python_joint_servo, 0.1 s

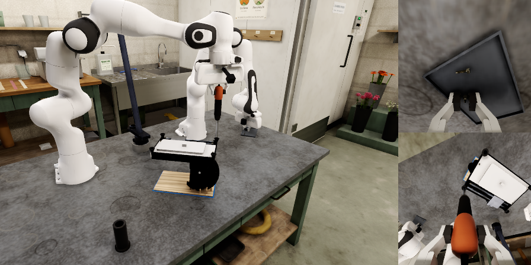R joints 29 15 25 88 -8 77 -106, 477 127 416, 2 -1 -100, -34 -94 0, 34. L joints -54 20 -4 158 28 3 -175, 219 686 16, 0 0 -100, 100 -1 0, 12. Camera 1132 -550 649, -69 60 -41, 65 76 2
right.servo_j([0.498, 0.268, 0.432, 1.532, -0.137, 1.353, -1.849])
right.gripper.move(0.034)
left.servo_j([-0.934, 0.346, -0.069, 2.757, 0.486, 0.044, -3.058])
left.gripper.move(0.012)

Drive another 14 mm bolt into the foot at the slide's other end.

right.servo_j([0.499, 0.269, 0.432, 1.533, -0.138, 1.351, -1.849])
right.gripper.move(0.000)
left.servo_j([-0.936, 0.346, -0.066, 2.758, 0.486, 0.042, -3.058])
